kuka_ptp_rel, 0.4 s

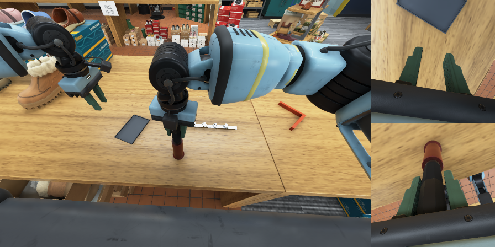R joints 127 8 -91 100 -82 88 102, 417 44 930, -1 1 -100, -17 -99 -1, 33. L joints 146 54 -117 99 -76 83 -52, 523 330 941, 0 0 -100, -100 3 0, 32. Torso joints 369. Base. Camera 202 4 1262, 60 3 -80, 5 -100 0

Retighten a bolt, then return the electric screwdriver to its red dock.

R: PTP_REL {A1 0.04, A2 0.00, A3 0.04, A4 0.01, A5 0.05, A6 0.03, A7 0.01}
R: GRIP(50.3)
